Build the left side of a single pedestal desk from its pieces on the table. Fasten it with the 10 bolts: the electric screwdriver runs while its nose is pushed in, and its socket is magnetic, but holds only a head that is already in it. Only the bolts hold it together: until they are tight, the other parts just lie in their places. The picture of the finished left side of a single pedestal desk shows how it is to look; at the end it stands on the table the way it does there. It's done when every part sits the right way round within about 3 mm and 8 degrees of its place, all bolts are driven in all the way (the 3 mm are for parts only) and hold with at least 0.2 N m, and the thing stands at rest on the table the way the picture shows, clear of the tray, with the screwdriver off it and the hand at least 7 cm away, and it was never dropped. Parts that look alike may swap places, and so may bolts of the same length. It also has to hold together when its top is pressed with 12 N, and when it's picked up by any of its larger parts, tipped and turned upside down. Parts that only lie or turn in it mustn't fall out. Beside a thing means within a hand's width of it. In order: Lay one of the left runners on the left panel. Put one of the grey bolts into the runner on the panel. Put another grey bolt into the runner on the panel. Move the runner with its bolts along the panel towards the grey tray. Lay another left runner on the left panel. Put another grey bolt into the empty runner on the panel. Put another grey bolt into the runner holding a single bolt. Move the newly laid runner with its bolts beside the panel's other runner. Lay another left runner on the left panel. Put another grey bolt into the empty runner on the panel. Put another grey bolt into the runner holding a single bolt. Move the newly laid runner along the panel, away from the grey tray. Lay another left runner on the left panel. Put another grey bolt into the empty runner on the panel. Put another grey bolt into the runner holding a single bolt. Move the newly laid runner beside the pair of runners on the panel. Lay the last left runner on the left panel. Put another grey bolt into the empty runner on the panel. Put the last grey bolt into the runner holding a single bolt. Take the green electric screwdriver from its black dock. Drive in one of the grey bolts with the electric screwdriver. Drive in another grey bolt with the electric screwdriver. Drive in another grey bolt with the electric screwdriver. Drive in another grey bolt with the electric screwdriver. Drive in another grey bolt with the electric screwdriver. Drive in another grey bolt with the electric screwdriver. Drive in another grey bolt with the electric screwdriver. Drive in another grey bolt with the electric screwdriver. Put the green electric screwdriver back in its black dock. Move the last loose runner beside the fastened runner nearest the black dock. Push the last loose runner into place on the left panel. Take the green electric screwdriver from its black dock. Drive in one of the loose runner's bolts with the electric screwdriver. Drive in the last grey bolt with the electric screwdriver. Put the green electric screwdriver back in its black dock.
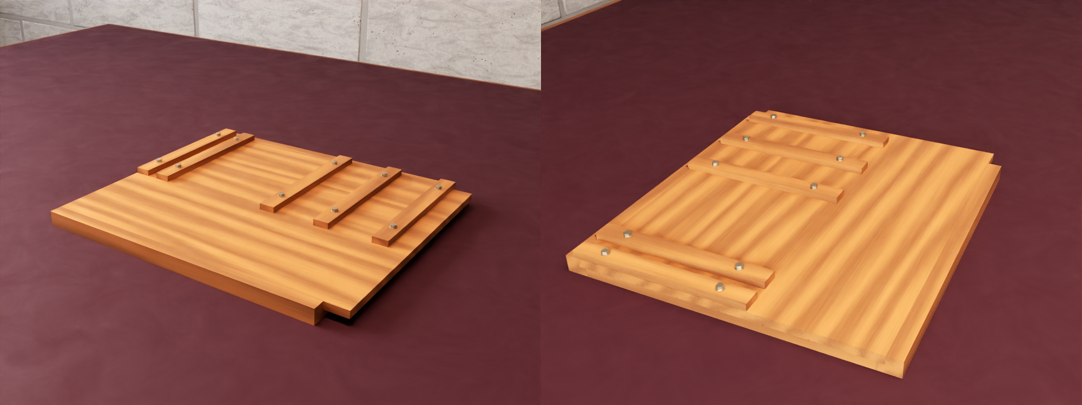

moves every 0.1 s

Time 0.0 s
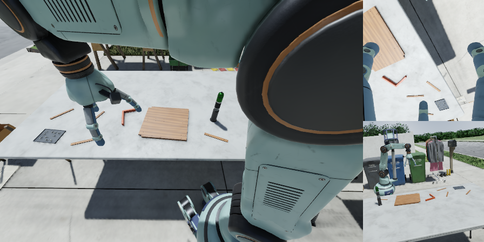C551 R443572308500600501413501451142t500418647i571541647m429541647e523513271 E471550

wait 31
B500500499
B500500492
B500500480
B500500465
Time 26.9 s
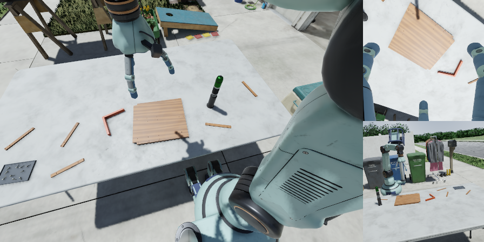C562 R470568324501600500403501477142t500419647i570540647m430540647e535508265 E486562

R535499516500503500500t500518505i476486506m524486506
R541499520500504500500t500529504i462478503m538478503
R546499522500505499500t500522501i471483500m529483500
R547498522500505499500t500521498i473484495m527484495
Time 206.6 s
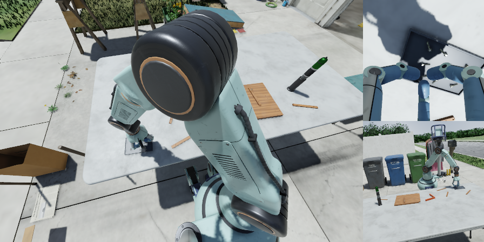C562 R446657300500600500400500500013t500485632i512507633m488508632e499528279 E486562

R501504499
R502508498500499500500
R502512497500498500500
R502514497500498500500
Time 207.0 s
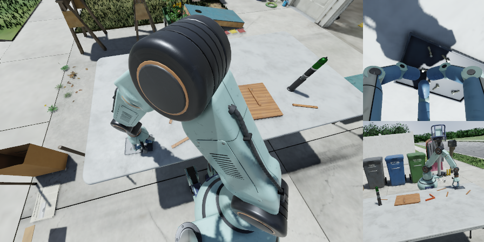C562 R446661299500600500400500498013t500485632i512507633m488508632e498530280 E486562

R501512499
R501508500
R500504500
hold
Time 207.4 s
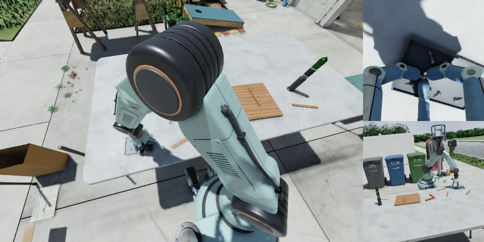C562 R447664299500600500400500497012t500485632i512507632m488508632e496532281 E486562

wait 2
Ri501500501
hold
Rt500500501
hold
Rt500505500i496498500m504497500
hold
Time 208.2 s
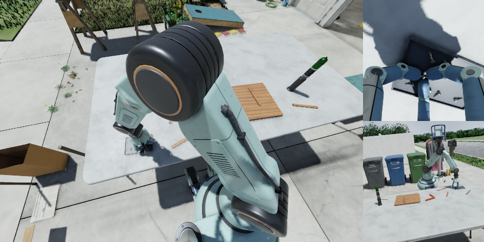C562 R447664299500600500400500497008t500488632i511506633m490506632e496532281 E486562

Rt500505500i496498500
Rt500504500i496498500m504498500
R500501500t500504500i496498500m504498500
Rt500500499i499499499m501499499
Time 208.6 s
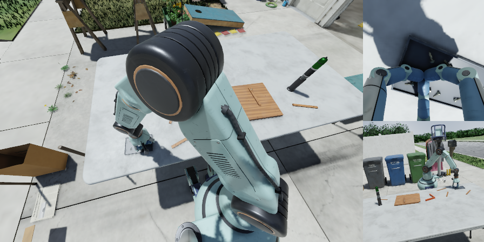C562 R447663299500600500400500497001t500492633i508505633m492505633e496532281 E486562

Rt500502497i496498496m503498496
Rt500504496i494496494m506496494
hold
Ri495497497m505497497
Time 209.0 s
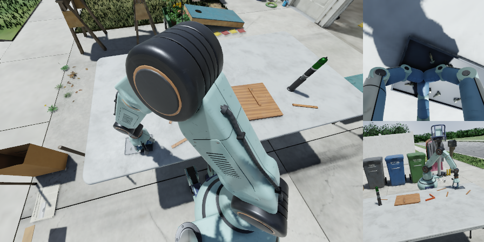C562 R447664299500600500400500497000t500492631i507504631m493504631e496532281 E486562

hold
hold
R500501500
hold
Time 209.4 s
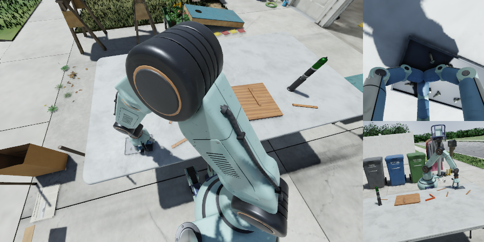C562 R447664299500600500400500497000t500492631i507504631m493503631e496532281 E486562

hold
hold
hold
Rm505498497
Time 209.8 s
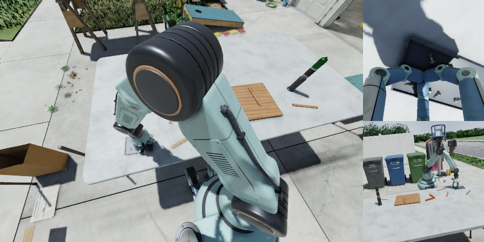C562 R447664299500600500400500497000t500492631i507504631m493503631e496532281 E486562

hold
Ri495497496
hold
R500500500t500503498i496497497m504498498
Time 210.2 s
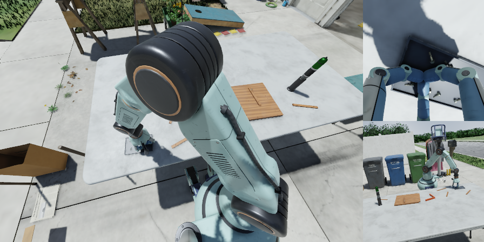C562 R447664299500600500400500497000t500492631i507504631m493504631e496532281 E486562

R500498500m503499498
R499493501500499500500i497498498
R498487504500498500500t500502499i498499498m502499499
R495484508500493500500
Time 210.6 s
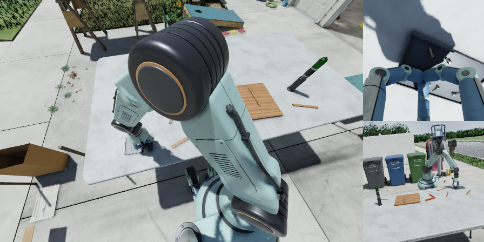C562 R446660300500600500400500494000t500492632i507504632m493504631e497530281 E486562

R491486512500485500500
R488490515500476500500
R486495518500469500500
R486499519500465500500m501499500
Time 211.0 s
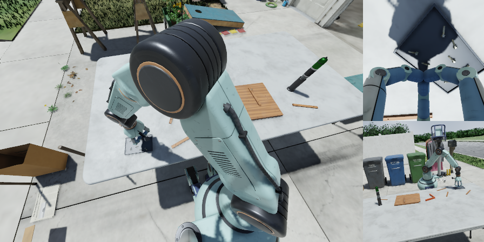C562 R441656307500600500410500456000t500492632i507504632m493504631e497531282 E486562

R486500519500464500500
R486500519501464500500
R485500519501463501500
R486502518500466500500
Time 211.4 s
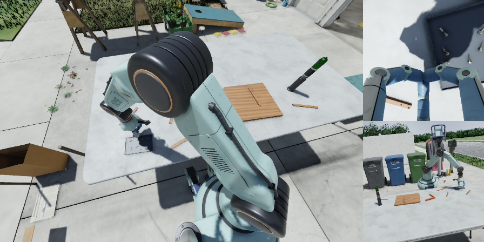C562 R434656315500600500446500416000t500492632i507504632m493504631e494536285 E486562

R487505517500471500500
R489508515501479501500
R493511510501488500500
R497512505500495500500
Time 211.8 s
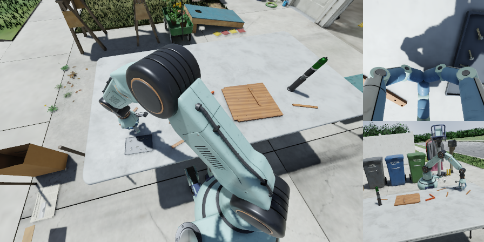C562 R430660321501600500471500404000t500492632i507504632m493504631e490543288 E486562

R499512502
R500511500t500502498
R500507500
R500504500
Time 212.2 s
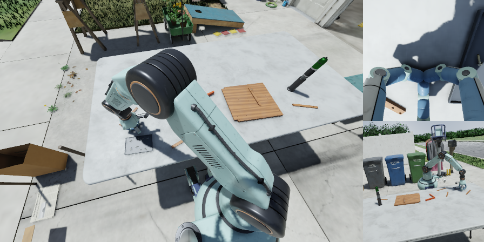C562 R430664321500600500472500404000t500492632i507504631m493504631e488545289 E486562

hold
hold
hold
Ri497499498
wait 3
Rt500503498i496498497m502498499
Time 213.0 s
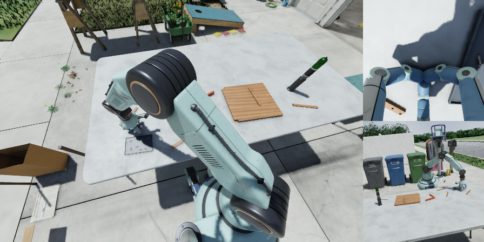C562 R430664321500600500471500404000t500492631i507504631m493504631e488545290 E486562

Rt500508494i490494491m509494493
Rt500514489i483490484m516490486
Rt500515487i480489480m518489483
Rt500512490i483491484m515491486
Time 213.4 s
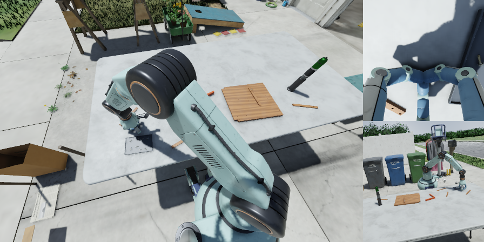C562 R430664321500600500471500404000t500494631i506503631m494503630e488545290 E486562

Rt500505496i493496494m507496495
Rt500499500i501500500m499500500
Rt500498500i502501500m498501500
Rt500498500
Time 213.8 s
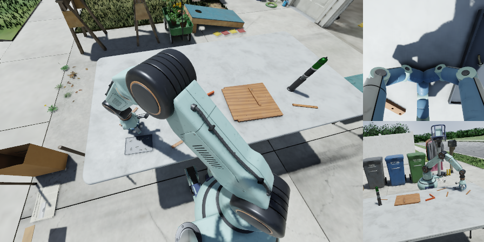C562 R430664321500600500471500404000t500492631i507503631m493503630e488545290 E486562

hold
Rt500498500i502501500m498502500
Rt500498500
Rt500498500i502501500
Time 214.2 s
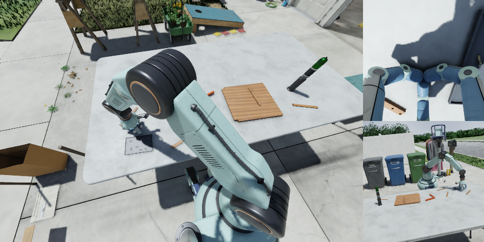C562 R430664321500600500471500404004t500490631i509504631m491504630e488545290 E486562

Rt500498501i501501501m498501501
Rt500497501i502502501m497502501
R499497501499502500500t500497501i502502501m497502502
R499492501497506499500
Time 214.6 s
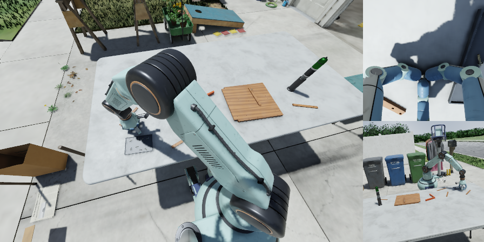C562 R430664321500600499470499405010t500487632i511506632m488506631e489545290 E486562

R498490503492514498500i501501501
R496490505488523497500
R495491506485528494500
R495492505485528492500
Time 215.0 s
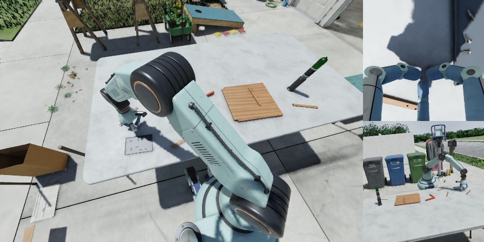C562 R429660323503599483442488419012t500486632i512507633m488507632e488550294 E486562

R496494504487524493500
R498496503491517494500
R499498502495509497500
R499500501498503499500
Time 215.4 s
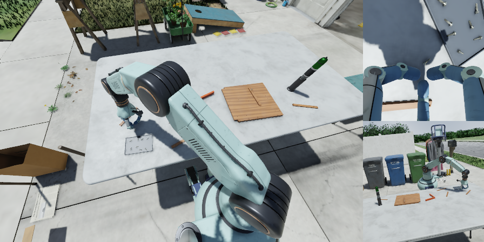C562 R428657323505595468422484440012t500486632i512507633m488507632e487557298 E486562

hold
R500500500
hold
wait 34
R501502498500499500500
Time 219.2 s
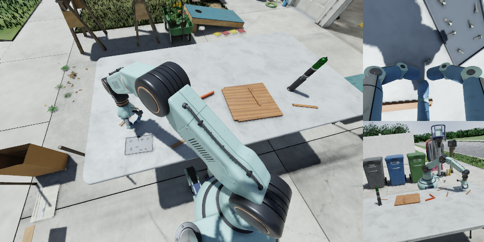C562 R428658323505595468421484440012t500486632i512507633m488507632e486558298 E486562

R503505495500498500500
R504509492500496500500
R504512491500495500500
R503512493500496500500
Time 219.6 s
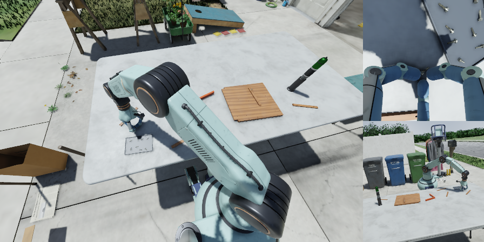C562 R429662320507595468425484436012t500486632i512507633m488507632e486557297 E486562

R501509497
R500505499
R500502500
Rt500499501
hold
Rm499501501
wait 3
Rt500504501i496497500m503498501
